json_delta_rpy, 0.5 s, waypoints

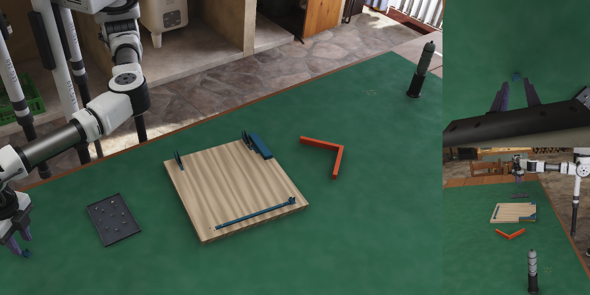R 385 -620 47, 0 0 -100, -21 98 0, 30. Base. Camera 1080 -940 896, -34 66 -67, 89 46 0

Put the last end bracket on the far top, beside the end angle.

{"arm": {"position": {"x": 0.0, "y": 0.0, "z": -7.2}, "grip": 0.23}}
